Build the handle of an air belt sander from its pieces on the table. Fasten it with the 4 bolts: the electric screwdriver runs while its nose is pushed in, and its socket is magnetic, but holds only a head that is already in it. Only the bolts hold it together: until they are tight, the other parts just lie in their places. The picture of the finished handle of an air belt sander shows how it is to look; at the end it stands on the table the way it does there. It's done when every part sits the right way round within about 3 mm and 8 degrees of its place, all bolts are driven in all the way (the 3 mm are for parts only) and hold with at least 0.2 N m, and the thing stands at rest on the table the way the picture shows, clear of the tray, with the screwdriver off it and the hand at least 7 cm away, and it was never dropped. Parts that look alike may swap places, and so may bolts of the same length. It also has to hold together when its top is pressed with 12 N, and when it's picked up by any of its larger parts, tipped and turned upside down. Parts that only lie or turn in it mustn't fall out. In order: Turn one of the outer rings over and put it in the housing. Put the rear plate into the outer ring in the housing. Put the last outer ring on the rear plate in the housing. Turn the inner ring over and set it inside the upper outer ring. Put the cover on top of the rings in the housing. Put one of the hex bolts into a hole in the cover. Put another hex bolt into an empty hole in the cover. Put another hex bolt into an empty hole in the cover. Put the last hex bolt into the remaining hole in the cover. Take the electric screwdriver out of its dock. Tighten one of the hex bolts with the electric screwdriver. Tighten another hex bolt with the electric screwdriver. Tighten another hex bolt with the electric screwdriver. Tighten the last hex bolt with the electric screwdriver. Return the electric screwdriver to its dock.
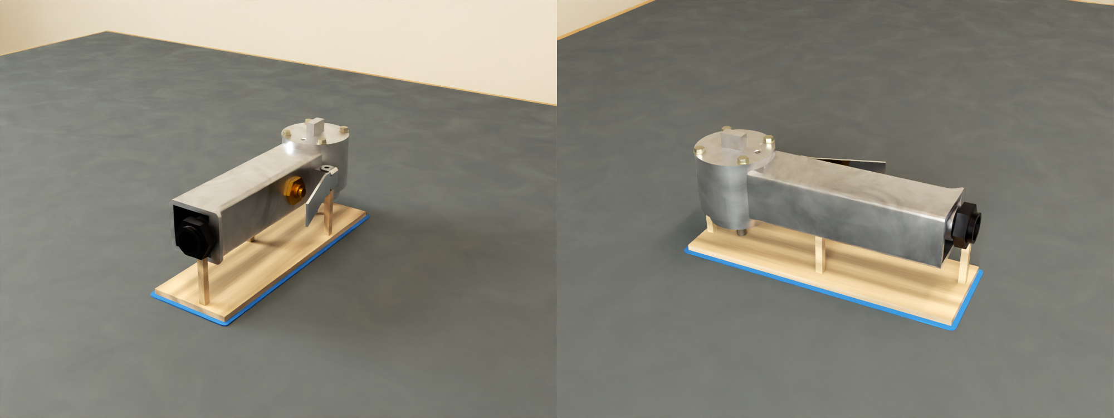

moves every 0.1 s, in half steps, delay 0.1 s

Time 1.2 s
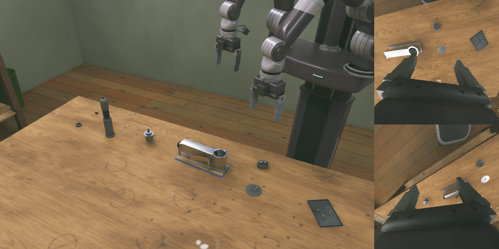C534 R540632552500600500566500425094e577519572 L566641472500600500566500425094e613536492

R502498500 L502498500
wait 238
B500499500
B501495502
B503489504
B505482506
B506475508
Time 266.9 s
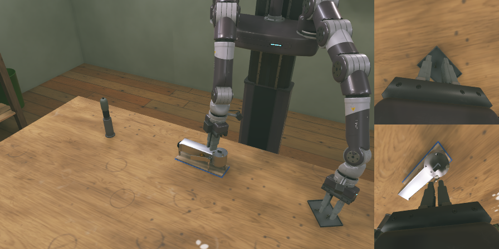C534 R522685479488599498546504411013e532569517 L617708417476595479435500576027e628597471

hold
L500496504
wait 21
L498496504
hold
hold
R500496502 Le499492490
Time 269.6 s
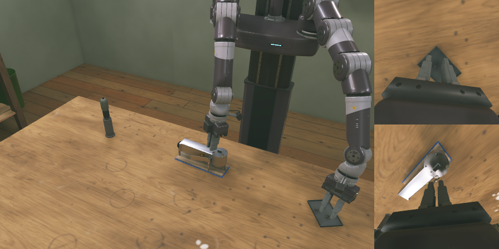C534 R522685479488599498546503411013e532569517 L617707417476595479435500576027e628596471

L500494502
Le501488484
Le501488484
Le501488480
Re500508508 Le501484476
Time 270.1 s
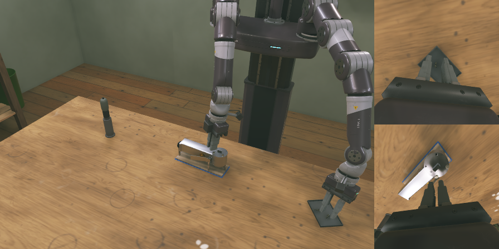C534 R522685479488599498546504411013e533569518 L618706417476595479435500576027e628595469

L498498504e501482472
R498498502 Le502482470
Re500508508 Le502480468
Le502480466
Le502480466
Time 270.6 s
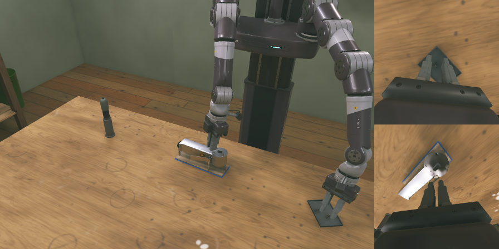C534 R522685479488599498546504411013e533570519 L618706417476595479435500576027e628595469

R500500502e500508506 Le502480466
L498500504e502480464
Le502480464
Le502480464
Le502480464
Le502480464
Le502480464
Le502480464
Le502480464
Le502480464
Le502480464
Le502480464
Le502480464
Le502480464
Le502480464
Le502480464
Le502480464
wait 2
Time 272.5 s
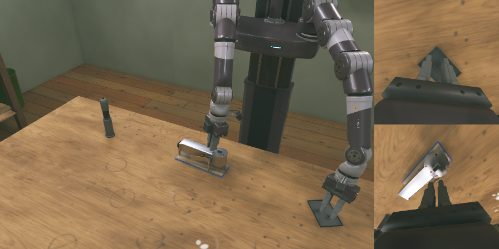C534 R522685479488599498546504411013e533571521 L618706417476595479435500576027e628595469

hold
hold
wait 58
R498492502 L500492504
R498484504 L500482504
R498470504 L500466504
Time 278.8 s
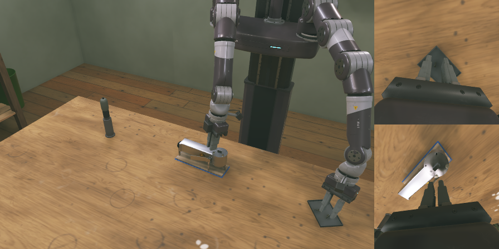C534 R522684479488599498546504411013e533570521 L618706417476595479435500576027e628595469

R498452502 L498450504
R500440502 L496438504
R502434504 L496432504
R502434504 L498432504500500500500
R500436502 L498436504
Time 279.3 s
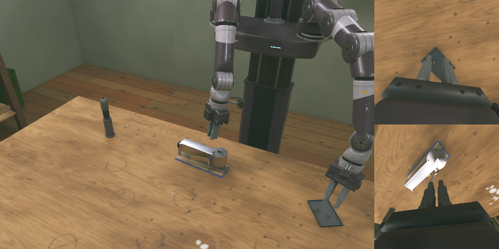C534 R522670479488599497546503411013e533558522 L617691417476595479435501576027e628579465

R500448502 L498448504
R498466502 L500466504
R498482502 L500480504
R498492502
hold
